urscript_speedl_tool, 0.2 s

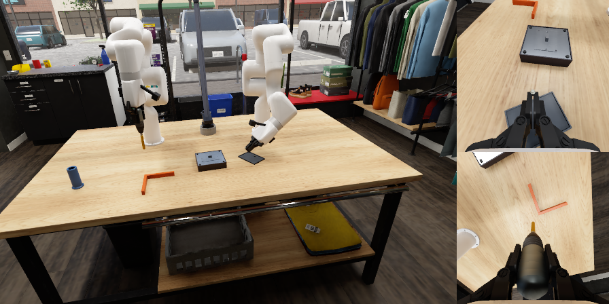R -384 342 1032, -1 100 -1, -18 -1 -98, 36. L 86 560 1151, -75 60 -26, -34 -2 94, 2. Camera 629, -2 45 89, 100 4 0

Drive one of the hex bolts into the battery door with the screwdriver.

speedl(in_tool([0.221, -0.099, 0.018, -0.01, -0.02, -0.68]), a=5) # right
rq_move(255) # right
speedl(in_tool([0.007, 0.014, 0.007, -0.44, 0.51, 0.28]), a=5) # left
rq_move(255) # left
